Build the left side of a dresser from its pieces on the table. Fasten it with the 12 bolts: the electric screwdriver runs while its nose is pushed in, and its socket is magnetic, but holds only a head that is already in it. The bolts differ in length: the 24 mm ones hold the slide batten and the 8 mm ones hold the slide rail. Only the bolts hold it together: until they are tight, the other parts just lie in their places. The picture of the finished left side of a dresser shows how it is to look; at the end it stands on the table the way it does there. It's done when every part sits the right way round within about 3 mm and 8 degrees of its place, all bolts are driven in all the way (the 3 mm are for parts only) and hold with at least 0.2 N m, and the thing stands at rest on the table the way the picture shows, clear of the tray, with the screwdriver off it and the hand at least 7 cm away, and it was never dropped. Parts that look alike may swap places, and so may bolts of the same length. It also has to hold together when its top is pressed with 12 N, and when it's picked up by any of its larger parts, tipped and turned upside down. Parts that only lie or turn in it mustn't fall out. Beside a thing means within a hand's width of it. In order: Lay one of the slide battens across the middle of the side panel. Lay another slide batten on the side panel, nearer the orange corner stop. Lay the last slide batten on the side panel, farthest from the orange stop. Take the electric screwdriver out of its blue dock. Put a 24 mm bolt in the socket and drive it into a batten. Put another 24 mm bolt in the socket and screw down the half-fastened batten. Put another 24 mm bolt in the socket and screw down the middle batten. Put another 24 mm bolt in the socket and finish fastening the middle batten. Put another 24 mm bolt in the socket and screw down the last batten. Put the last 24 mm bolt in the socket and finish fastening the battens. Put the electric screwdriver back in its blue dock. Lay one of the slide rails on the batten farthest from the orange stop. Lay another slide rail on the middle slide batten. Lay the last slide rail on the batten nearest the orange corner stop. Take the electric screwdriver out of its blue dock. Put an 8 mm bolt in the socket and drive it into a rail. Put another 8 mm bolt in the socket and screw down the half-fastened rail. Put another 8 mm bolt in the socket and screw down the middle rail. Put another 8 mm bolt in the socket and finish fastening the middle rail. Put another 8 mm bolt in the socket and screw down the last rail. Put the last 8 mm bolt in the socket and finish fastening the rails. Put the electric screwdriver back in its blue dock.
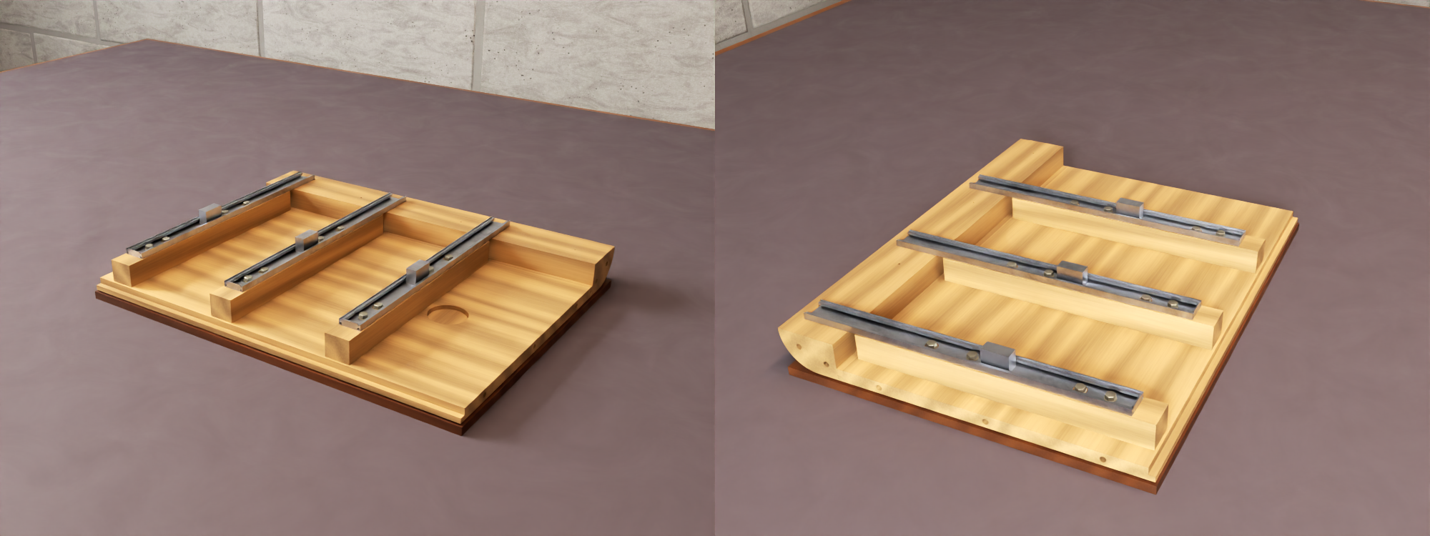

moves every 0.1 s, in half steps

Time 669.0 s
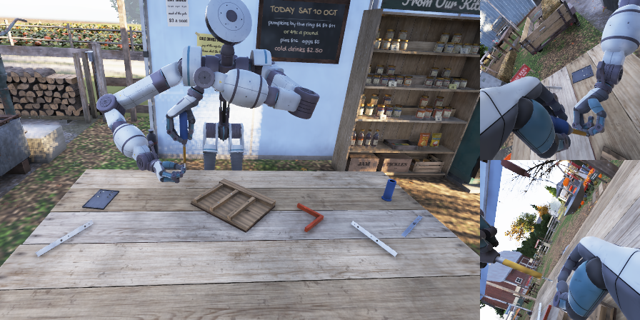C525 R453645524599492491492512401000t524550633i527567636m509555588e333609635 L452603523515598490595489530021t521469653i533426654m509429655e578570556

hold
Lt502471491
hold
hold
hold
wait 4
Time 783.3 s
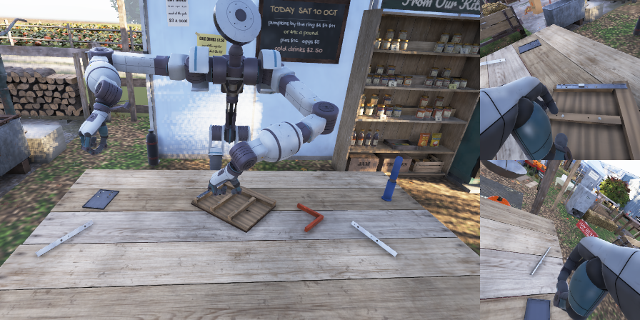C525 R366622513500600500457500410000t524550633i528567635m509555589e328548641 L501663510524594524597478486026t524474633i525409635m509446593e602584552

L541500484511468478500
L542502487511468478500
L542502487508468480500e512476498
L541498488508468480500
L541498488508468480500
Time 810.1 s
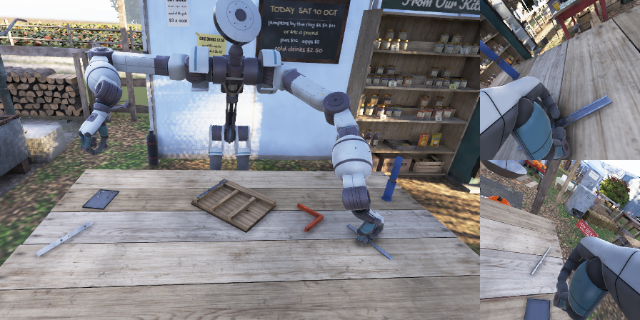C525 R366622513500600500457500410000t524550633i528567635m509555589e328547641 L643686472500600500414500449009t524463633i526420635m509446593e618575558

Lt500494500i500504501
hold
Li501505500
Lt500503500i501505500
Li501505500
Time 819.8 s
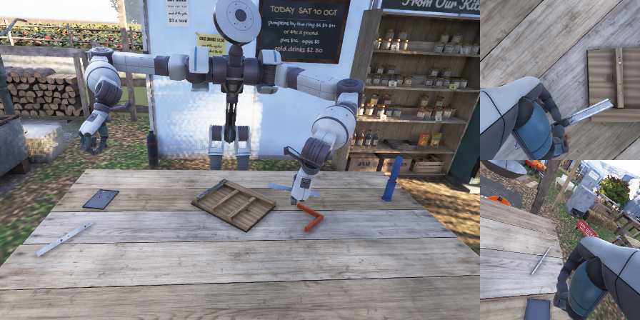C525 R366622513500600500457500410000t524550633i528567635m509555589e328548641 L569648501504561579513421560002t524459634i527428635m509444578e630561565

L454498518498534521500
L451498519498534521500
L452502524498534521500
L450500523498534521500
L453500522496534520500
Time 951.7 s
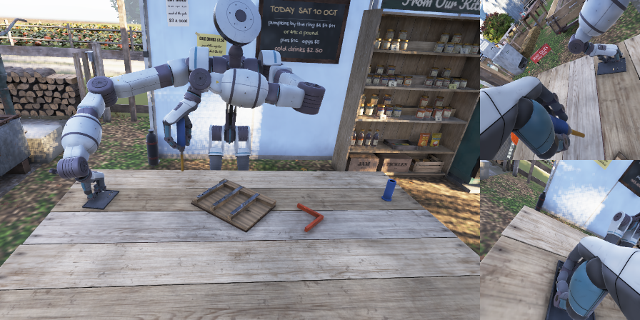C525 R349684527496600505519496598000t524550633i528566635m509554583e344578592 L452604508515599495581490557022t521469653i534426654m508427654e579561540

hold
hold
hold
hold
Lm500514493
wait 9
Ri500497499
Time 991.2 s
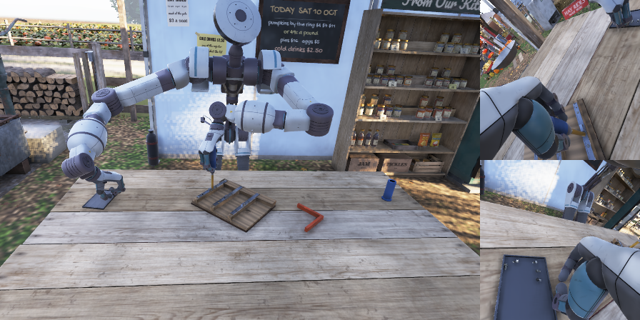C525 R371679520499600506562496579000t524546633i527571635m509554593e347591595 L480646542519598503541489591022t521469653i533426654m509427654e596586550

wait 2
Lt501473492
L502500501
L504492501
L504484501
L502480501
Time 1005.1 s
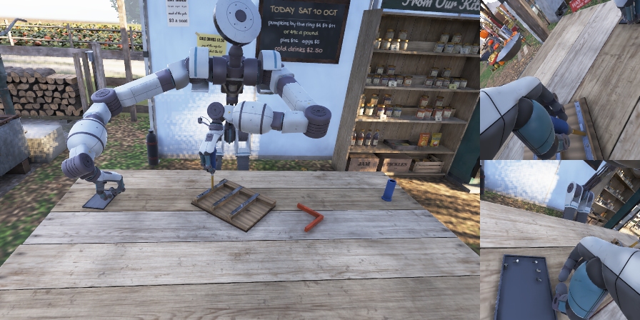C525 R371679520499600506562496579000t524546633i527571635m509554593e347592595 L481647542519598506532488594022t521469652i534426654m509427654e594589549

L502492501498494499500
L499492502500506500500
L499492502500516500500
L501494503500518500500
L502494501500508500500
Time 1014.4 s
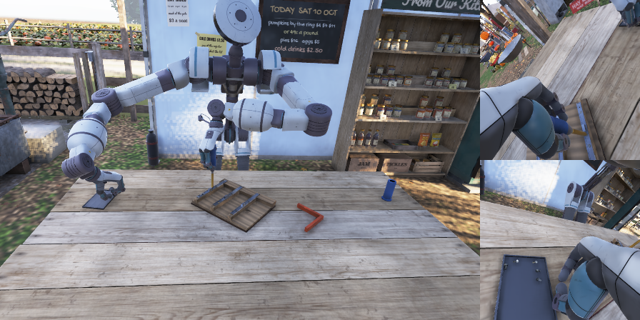C525 R371679520499600506562496579000t524546633i527571635m509554593e347592595 L481644542519598505533489594021t521469653i534426654m509427654e594586549

R481512514
R472518521
R471520525 Lt501474492
R477520521
R486516514
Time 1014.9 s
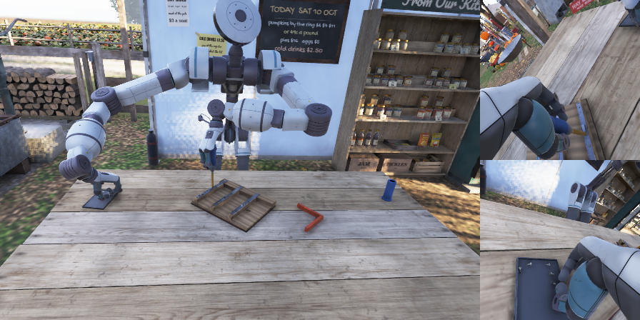C525 R365684525499600506562496579000t524546633i527571635m509554593e345591599 L480644542519598505534489594021t521469653i534426654m509427654e594586549

R493514506
R497512501
R500508500
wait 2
Rt499499501
Ri500500501
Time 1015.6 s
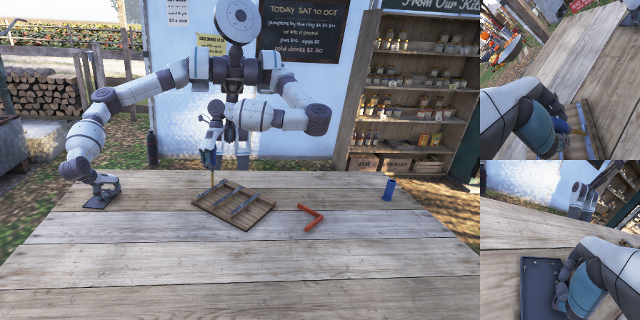C525 R364685525499600506562496579000t524546633i527571635m509554593e345592599 L481644542519598505534489594021t522469653i534426654m509427654e594586549

hold
hold
R502504501t499498501
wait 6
Ri499501501
Rt500500501i500499501
Rt500504500i501496500
R498504499i501495500
R491504496500496500500t500505500
R481504493500492500500t500499500i499500500m500500499
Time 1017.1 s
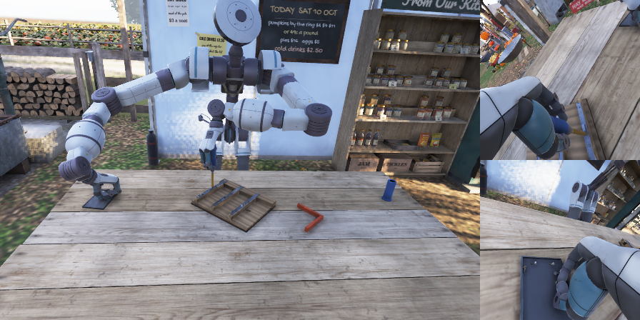C525 R364685525499600506561496579000t524549633i528566635m509554593e345592599 L481644542519598505533489594021t522469653i534426654m509427654e594586549

R474502490500488500500t500499500i499500500
R470502490502488501500t500499500m500500498
R470502490500488500500i500499500
R470502490499488502500
R472502489499488502500m500500499
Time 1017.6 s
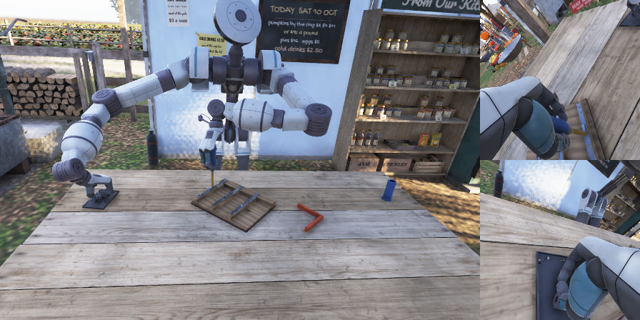C525 R357685523499600506553496585000t524549633i528566635m509554591e347592596 L481644542519598505534489594021t522469653i534426654m509427654e594586549

R472500489500488500500
R474500490500488500500
R473502492499488502500
R477502497
R480500501501496503500
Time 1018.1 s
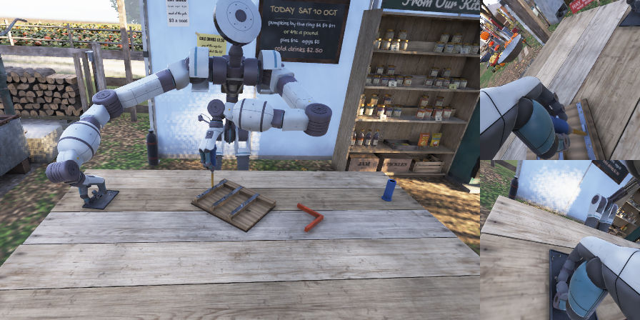C525 R350685520498600506545496589000t524549633i528566635m509554591e349593593 L481644542519598505533489594021t522469653i534426654m509427654e594586549

R485500500
R487500499500498500500
R491494501
Rt501500500
R500504500
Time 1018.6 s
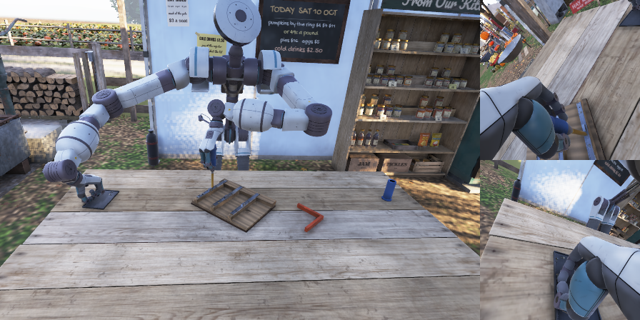C525 R348685520497600506543496590000t523549633i528566635m509554591e349592592 L481644542519598505533489594021t522469653i534426654m509427654e594586549

R502508501
R502506501
R502498501
hold
hold
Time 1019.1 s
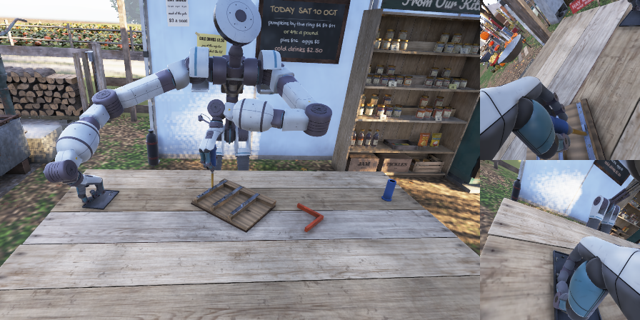C525 R348685521497600506543496590000t524549633i528566635m509554591e349593593 L481644542519598505534489594021t522469653i534426654m509427654e594586549

R501504498
hold
hold
R500496500
hold
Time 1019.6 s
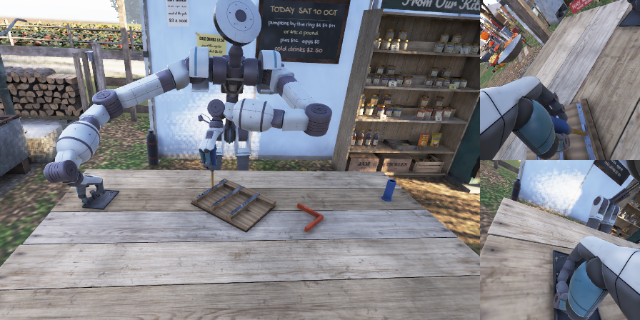C525 R348685520497600506543496590000t524549633i528566635m509554591e349593592 L481644542519598505534489594021t522469653i534426654m509427654e594586549

R500504500
hold
Rt500503499i500498499m500500499
R500496500t501504499i501496499m500500496
hold
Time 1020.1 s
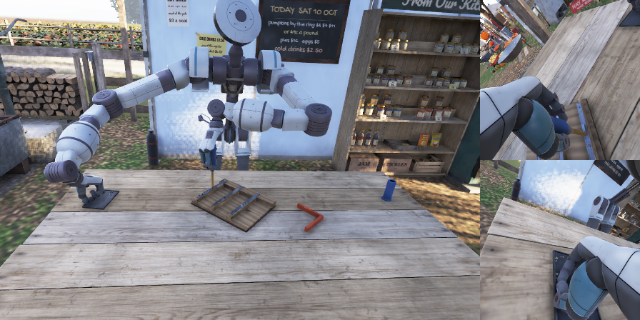C525 R348685520497600506543496590000t524550633i528565635m509554588e349593592 L481644542519598505534489594021t522469653i534426654m509427654e594586549

Ri501497498m500500496
R500504500t500504498i500496498m500500496
Rm500500496
R499500502m500500496
R499490502t501504498m500500496
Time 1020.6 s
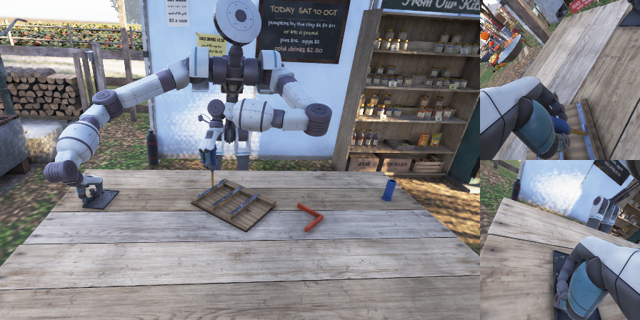C525 R348685520497600506543496590000t524550633i528565635m509555582e349593592 L481644542519598505534489594021t522469653i534426654m509427654e594586549

R499492502m500500496
R500494500m500501497
hold
hold
hold
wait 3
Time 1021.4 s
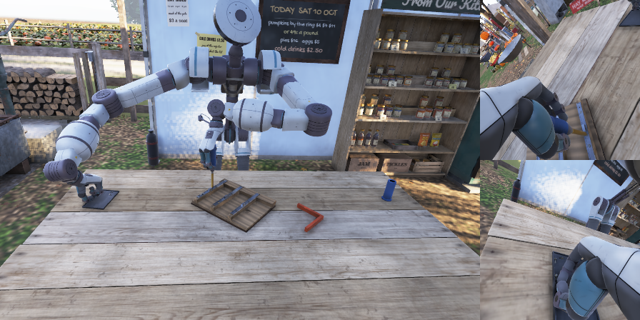C525 R348684520497600506543496590000t524550633i528565635m509555579e348592593 L481644542519598505534489594021t522469653i534426654m509427654e594586549

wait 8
R503502499t501505498i501496498
R507508499
R507508499t501504498i501497498m500500502
Rt501500499i500501499m500499507
Rt500497500i499505500m500499511
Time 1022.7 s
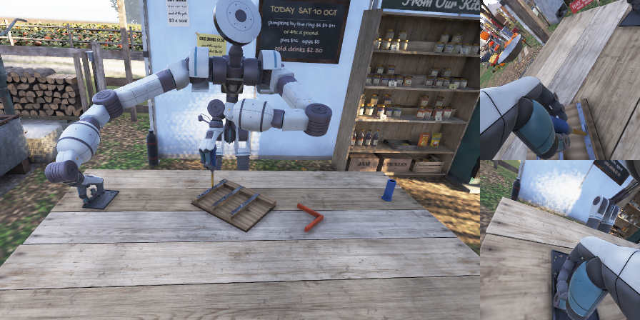C525 R349685520497600506543496590000t524550633i528566635m509555583e349593592 L481644542519598505534489594021t522469653i534426654m509427654e594586549

Rt500496501i499506501m499501509
Rm499500507
Rt500498500
Rt500499500m500500502
Rm500500501 Lt501474492
R503494499
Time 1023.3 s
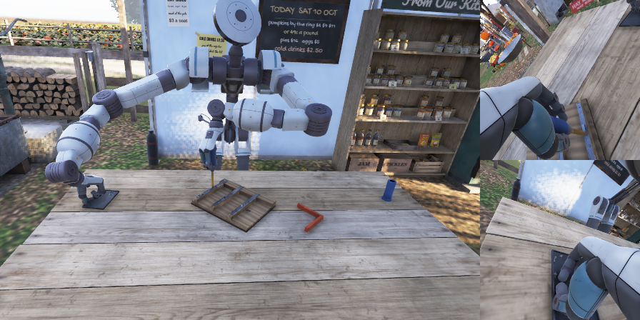C525 R349685520497600506543496590000t524546633i527571636m508555592e349593592 L481644542519598505534489594021t522469653i534426654m509427654e594586549

R508484497
R518478492m500500501
R529478488
R531484487
R526488489
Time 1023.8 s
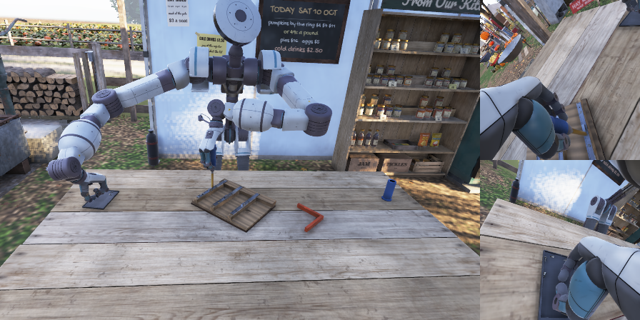C525 R353681518497600506543496590000t524546633i527571636m508554593e349592591 L481644542519598505533489594021t522469653i534426654m509427654e594586549

R516494493
hold
hold
hold
hold
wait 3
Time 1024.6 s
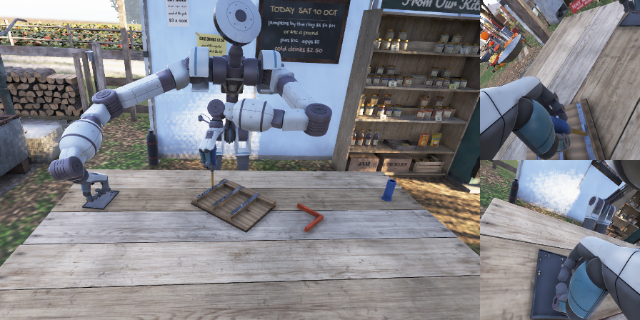C525 R356680517497600506543496590000t524546633i527571636m508554593e349592591 L481644542519598505534489594021t522469653i534426654m509427654e594586549

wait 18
Lt500474492
hold
hold
hold
hold
hold
hold
hold
hold
hold
hold
hold
hold
hold
hold
hold
hold
hold
R509500506
R521500513497498501500
R539500522497496501500
R552498531497494501500
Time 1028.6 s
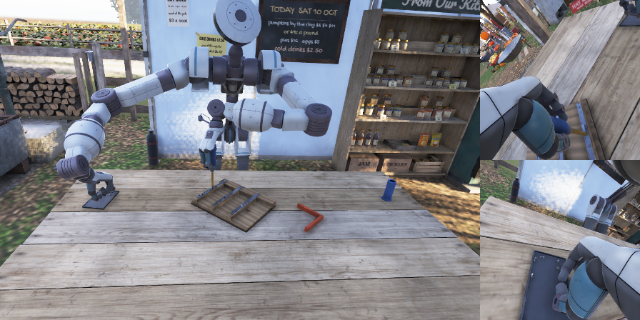C525 R362680520496600505542497591000t524546633i527571636m508554593e348591593 L481644542519598505534489594021t522469653i534426654m509427654e594586549

R558498534
R552498531501500498500
R540498524503502497500
R528498516
R516500509503500497500
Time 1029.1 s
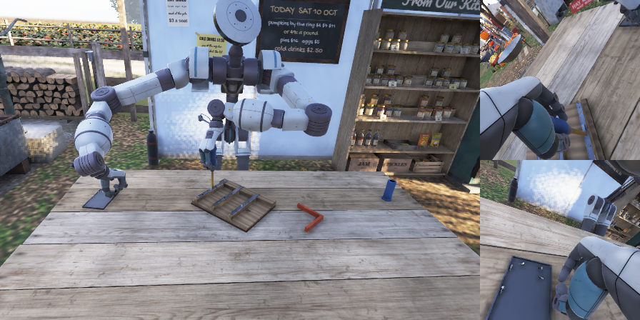C525 R372679526496600505541497591000t524546633i527571636m508554593e345590598 L481644542519598505533489594021t522469653i534426654m509427654e594586549

R507500503
hold
hold
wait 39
R497500501
R489506506500504500500
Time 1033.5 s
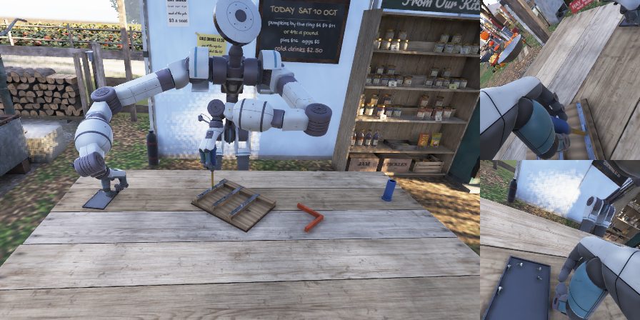C525 R373680527497600506541496591000t524546633i527571636m508554593e345591598 L481644542519598505534489594021t522469653i534426654m509427654e594586549

R476512512500506500500
R467516517500508500500
R465518516500508500500
R473518513500508500500
R486516509
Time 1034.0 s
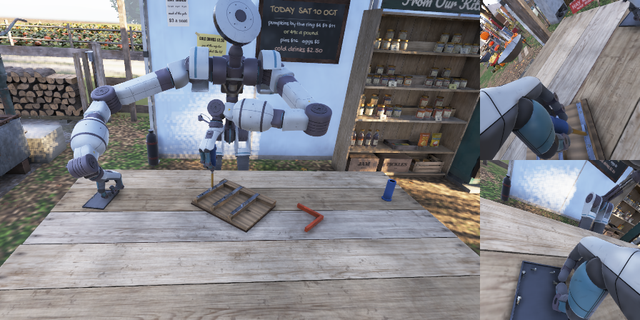C525 R365684531498600506547495588000t524546633i527571636m508554593e343590601 L480644542519598505534489594021t522469653i534426654m509427654e594586549

R494512504
R499510502
R500506500 Lm499511496
hold
hold
Lt499474492m500511495
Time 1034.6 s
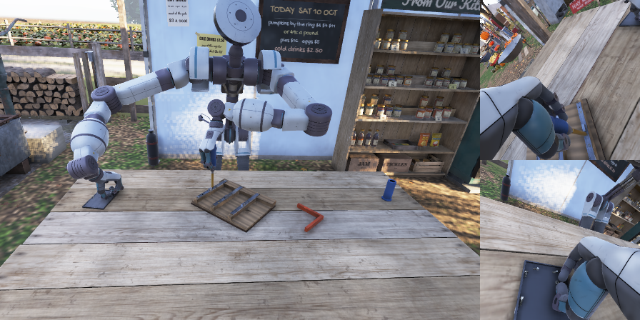C525 R365685531498600506547495588000t524546633i527571635m508554593e343591601 L481644542519598505534489594021t522469653i534426654m508427655e594586549

R500504500
hold
Ri499500500
R500502500
Lt500474492
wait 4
Rt500499501
hold
hold
Rt500503500i500497500
Rt500504500i501495500
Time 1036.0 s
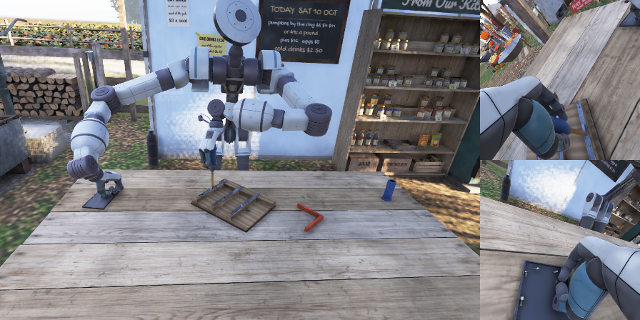C525 R365685531498600506547495588000t524546633i527571635m508554593e343590601 L481644542519598505534489594021t521469653i534426654m509427654e594586549

R497502497t500504500
R488502491t500501500i500499500
R480502486m500500499
R475502481500498500500m500500498
R475502481i500499500
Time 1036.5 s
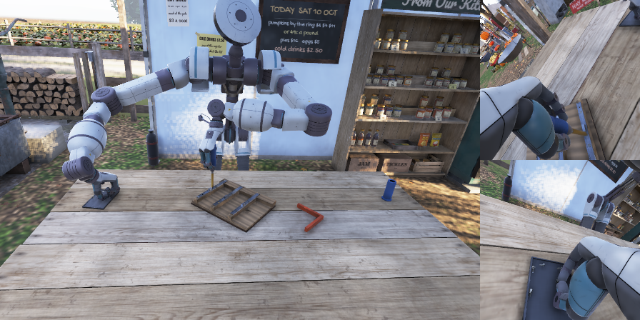C525 R362685528498600506547495588000t524549633i527568635m508555592e345591599 L481644542519598505534489594021t521469653i534426654m509427654e594586549

R475502481499498502500
R474502483499498502500m500500499
R472502483
R471502480500498500500
R473502481500496500500
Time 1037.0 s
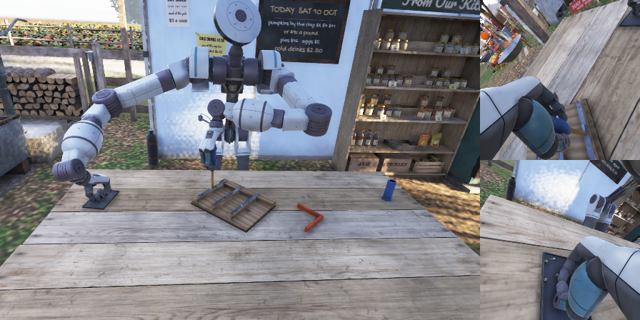C525 R355685524498600506545495589000t524549633i528567635m508555591e347593596 L481644542519598505534489594021t521469653i534426654m509427654e594586549

R475502481
R476500480499498502500
R479500483
R482502491
R486502499
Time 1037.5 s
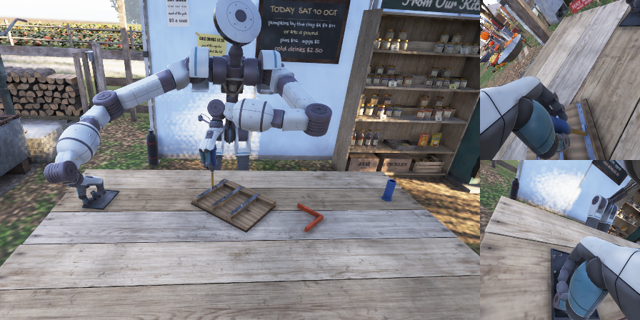C525 R349685519498600506544495590000t524549633i528567635m508555591e350594592 L481644542519598505534489594021t521469653i534426654m509427654e594586549

R487500501
R490500503500498500500
hold
hold
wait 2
R502502501
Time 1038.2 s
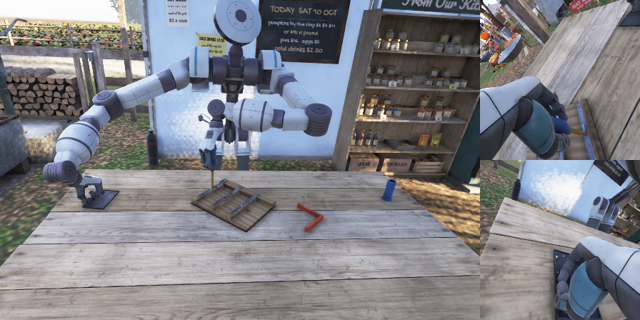C525 R348685520498600506543496590000t523549633i528567635m508555591e350593592 L481644542519598505534489594021t521469653i534426654m509427654e594586549

hold
R503502499
hold
hold
R502500501
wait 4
Rt500502499i500499499
Rt501504498i501497498m500500496
Ri501496498
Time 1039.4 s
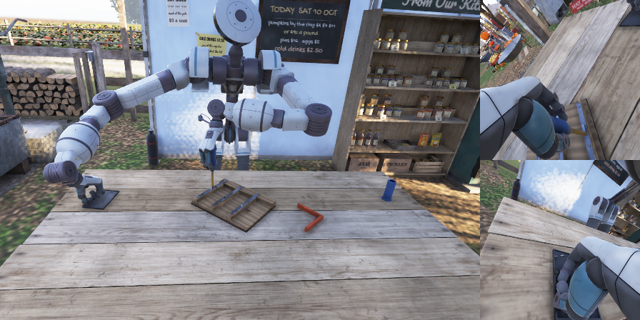C525 R348685520498600506543495590000t524549633i528567635m508555590e350594592 L481644542519598505534489594021t521469653i534426654m509427654e594586549

Rm500500496
Rm500500496
R500498500m500500496
R500496500m500500496
R500496500m500500496
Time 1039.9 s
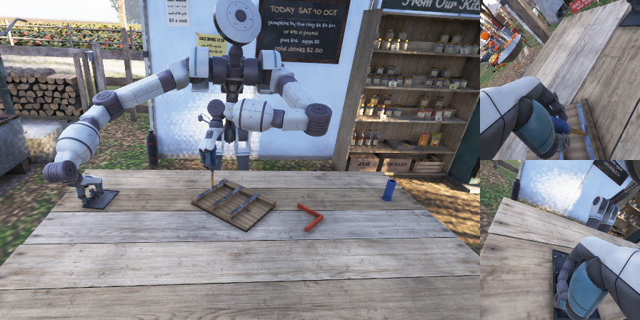C525 R348685520498600506543495590000t524550632i528566635m508555583e349593592 L481644542519598505534489594021t521469653i534426654m509427654e594586549

R500496500m500500496
R500496500m500501497
R500496500
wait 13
Rt500504498 Lt501474492
R504504500i500496498
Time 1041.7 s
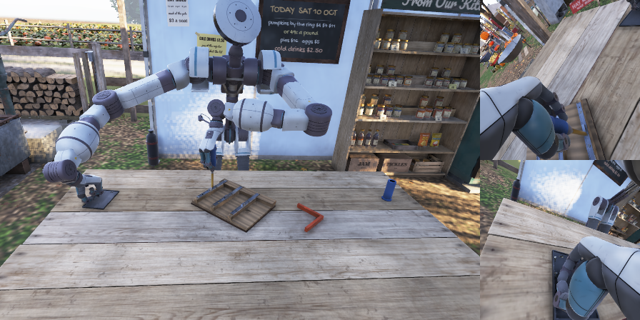C525 R348684519498600506543495590000t524550632i528566635m508556579e349593592 L481644542519598505534489594021t522469653i534426654m509427654e594586549

R507508499
R506506500t501502499i500499499m500499503
R502502501t501498500i500503500m500498508
Rt500496501i499505501m500497509
Rt500496501m500500510
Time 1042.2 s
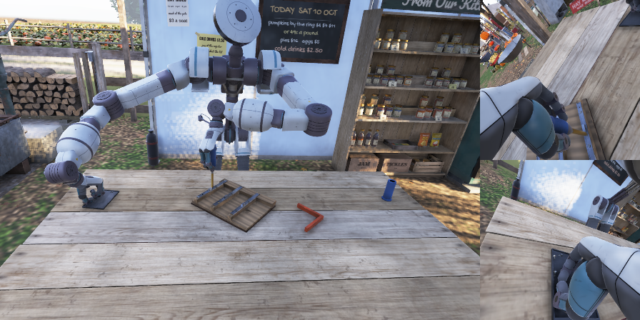C525 R349685519498600506543495590000t524548632i528568635m508553586e350594592 L481644542519598505534489594021t522469653i534426654m509427654e594586549

hold
Rm500502504
Rm500501502 Lt500474492
R500498500
R503490499m500500501
